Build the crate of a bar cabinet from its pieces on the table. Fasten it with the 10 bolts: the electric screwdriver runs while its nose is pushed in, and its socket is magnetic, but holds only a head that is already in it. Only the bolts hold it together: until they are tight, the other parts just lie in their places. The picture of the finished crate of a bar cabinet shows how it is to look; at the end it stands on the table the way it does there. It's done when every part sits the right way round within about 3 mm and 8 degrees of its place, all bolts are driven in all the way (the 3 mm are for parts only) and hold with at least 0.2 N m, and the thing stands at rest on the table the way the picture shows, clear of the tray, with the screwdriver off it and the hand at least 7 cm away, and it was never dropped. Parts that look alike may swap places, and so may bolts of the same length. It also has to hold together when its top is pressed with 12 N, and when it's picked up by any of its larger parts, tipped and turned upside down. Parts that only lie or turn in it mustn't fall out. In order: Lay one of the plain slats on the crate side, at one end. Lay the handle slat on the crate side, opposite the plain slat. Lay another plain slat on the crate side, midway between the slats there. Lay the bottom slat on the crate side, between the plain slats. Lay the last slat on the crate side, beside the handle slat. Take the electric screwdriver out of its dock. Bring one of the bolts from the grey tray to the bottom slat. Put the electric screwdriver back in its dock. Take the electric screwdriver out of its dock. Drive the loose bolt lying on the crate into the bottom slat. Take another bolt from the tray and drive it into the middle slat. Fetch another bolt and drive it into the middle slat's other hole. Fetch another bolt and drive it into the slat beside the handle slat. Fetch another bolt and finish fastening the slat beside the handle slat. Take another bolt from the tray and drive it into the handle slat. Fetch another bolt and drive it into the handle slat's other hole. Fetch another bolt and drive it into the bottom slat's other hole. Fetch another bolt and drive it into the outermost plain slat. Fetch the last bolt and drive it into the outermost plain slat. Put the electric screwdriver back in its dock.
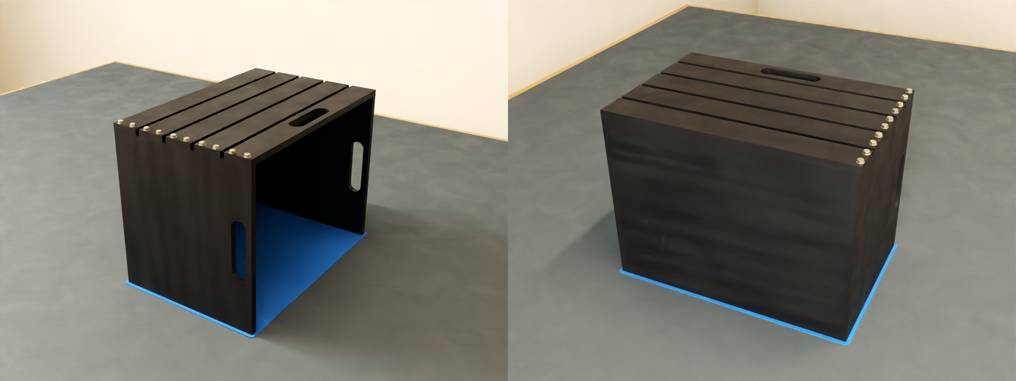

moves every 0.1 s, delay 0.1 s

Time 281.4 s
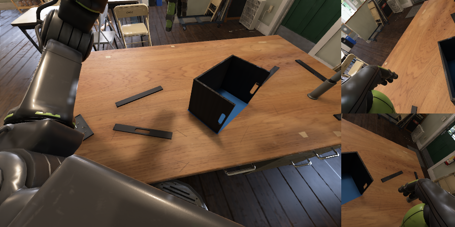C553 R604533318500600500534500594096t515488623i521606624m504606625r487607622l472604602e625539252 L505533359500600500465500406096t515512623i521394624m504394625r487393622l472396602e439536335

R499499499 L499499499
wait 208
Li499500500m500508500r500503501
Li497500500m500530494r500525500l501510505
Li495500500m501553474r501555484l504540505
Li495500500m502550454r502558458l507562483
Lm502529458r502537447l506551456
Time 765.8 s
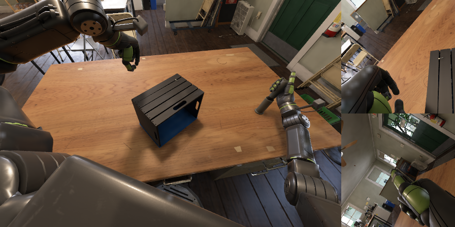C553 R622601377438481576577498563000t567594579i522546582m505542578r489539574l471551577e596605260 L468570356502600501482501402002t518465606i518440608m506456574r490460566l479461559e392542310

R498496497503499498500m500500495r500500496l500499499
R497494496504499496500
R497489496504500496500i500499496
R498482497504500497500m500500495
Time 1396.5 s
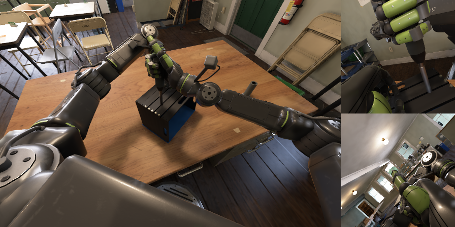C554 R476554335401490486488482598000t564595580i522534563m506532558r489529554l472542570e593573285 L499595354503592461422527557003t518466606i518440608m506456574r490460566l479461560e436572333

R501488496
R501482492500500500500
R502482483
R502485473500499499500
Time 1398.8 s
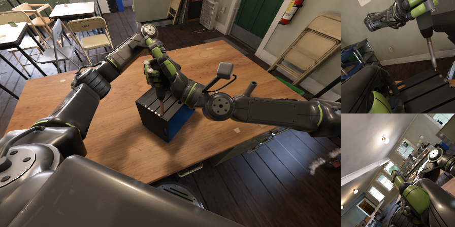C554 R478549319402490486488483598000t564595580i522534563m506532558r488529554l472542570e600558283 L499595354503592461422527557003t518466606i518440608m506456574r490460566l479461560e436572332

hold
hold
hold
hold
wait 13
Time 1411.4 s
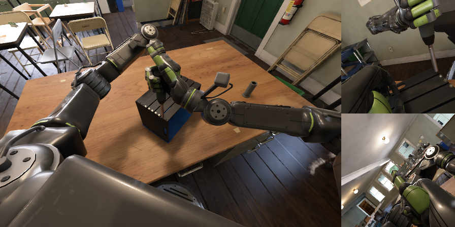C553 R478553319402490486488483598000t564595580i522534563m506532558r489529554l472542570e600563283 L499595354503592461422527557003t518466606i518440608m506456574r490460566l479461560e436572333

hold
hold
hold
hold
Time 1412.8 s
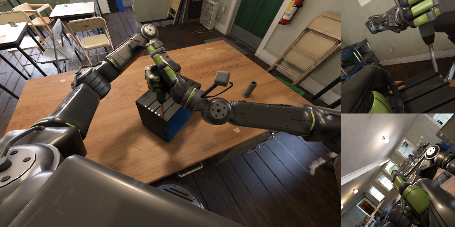C554 R478553319402490486487483598000t564595580i522534563m506532558r489529554l472542570e600562283 L499595354503592461422527557003t518466606i518440608m506456574r490460566l479461560e436572333

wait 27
R501502498 L494499496500497501500
R501504498 L486499492501492501500
R501505498499500501500 L471500488501486502500
R500505498 L459501483502481502500e436502474
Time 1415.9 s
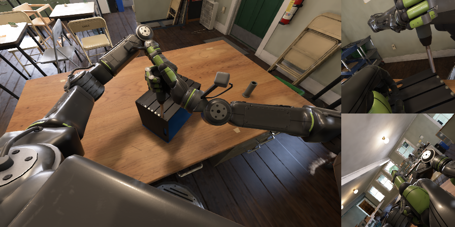C554 R478553319402490486488483598000t564595580i522534563m506532558r489529554l472542570e600563283 L495595352505592462418526551003t518466606i518440608m506456574r490459566l479461560e430573331

L452501479502477503500i500501500
L449501477502475503500
L448502477502474503500
L448503477501474503500
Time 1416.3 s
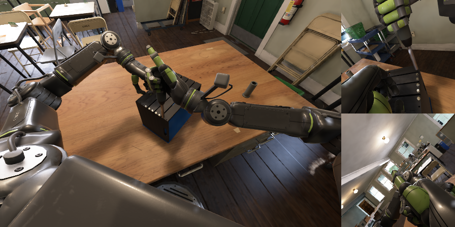C553 R478554319402490486487483598000t564595580i522534563m506532558r489529554l472542570e600563283 L474596345513594468404521521003t518466606i518440608m506456574r490459566l479461560e402572316

R502503498 L449505478501475504500
R502504499 L449508478502475504500
L450510478502475503500
L451512479502475503500e488434441
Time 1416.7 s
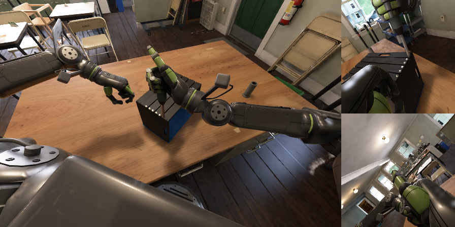C553 R479554319402490486487483598000t564595580i522534563m506532558r489529554l472542570e601564283 L453599336519595477402515484003t518466606i518441608m506456574r490459566l479461560e379551289

L451513479503475504500
L450513479503475504500e499468445
Rl500499498 L449514478502475504500e500486444
L451514479502476504500e500500444
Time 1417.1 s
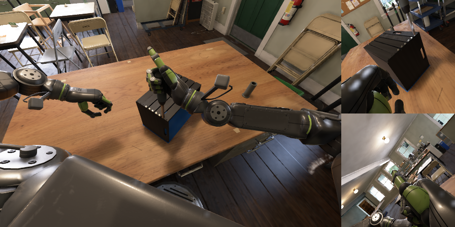C553 R479555320402490486487483598000t564595580i522534563m506532558r489529554l472542570e601565283 L431606328521597488414512450003t518466606i518441608m506456574r490459566l479461560e375529265

L451515478502476504500e503508445
L452514478502476503500
L452515478501475503500
R501503500 L452515478501476504500
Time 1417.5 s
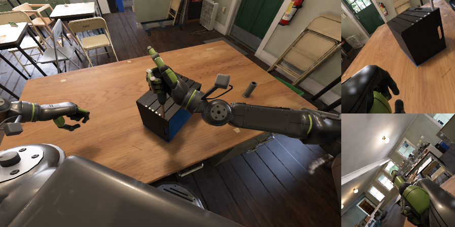C553 R479554320402490485487483598000t564595580i522534563m506532558r489529554l472542570e601565283 L410612319519598499438511423003t518466606i518441608m506456574r490459566l479461560e377530241

L453516479502476504500
L453518480502476504500
L454519480502476504500
R501504500 L454520480502476504500
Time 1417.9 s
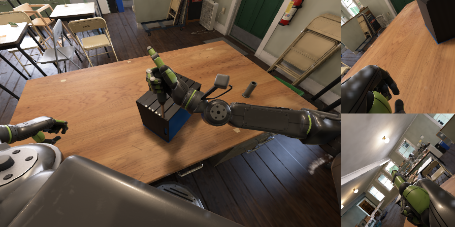C553 R479554320402490485487483598000t564595580i522534563m506532558r489529554l472542570e601565283 L389620310513599507469511406003t518466606i518441608m506456574r490459566l479461560e381531226

L455521481501477504500
L454522482501477504500
L454524482502477504500
L456525482502477504500
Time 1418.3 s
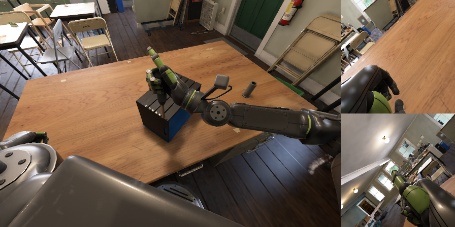C553 R479555320402490485487483598000t564595580i522534563m506532558r489529554l472542570e601565283 L371628303506599512498512401003t518466606i518441608m506456574r490459566l479461560e384538218

Rl500500498 L459524483501478504500
L461522484501479504500
L469517488501484503500
L480510492501489502500
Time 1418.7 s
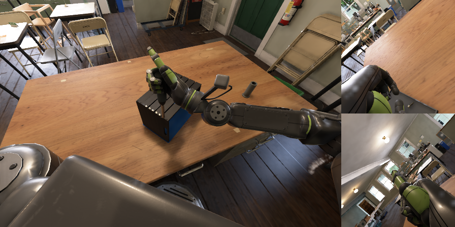C553 R479555320402490485487483598000t564595580i522534563m506532558r489529554l472542570e601565283 L350640295496599516532516407003t518466606i518441608m506456574r490459566l479461560e385547215

L490504497
L497500499500498501500
hold
hold
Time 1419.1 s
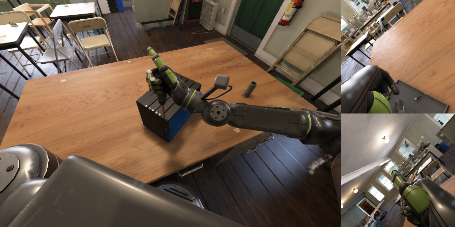C553 R479555320402491485487483598000t564595580i522534563m506532558r489529554l472542570e601565283 L346642294493598516539517410003t518466606i518441608m506456574r490459566l479461560e385550214

hold
R501501500
R501500500499500501500
R501498501
hold
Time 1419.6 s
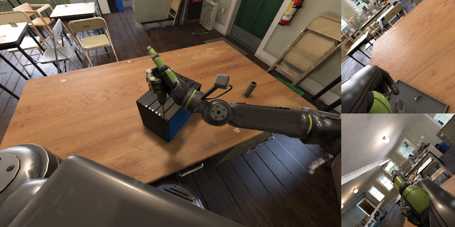C553 R479554320402491485487482598000t564595580i522534563m506532558r489529554l472542570e601565283 L346642294493599516539517409003t518466606i518441608m506456574r490459566l479461560e385550214

hold
R501500500499500500500
hold
hold
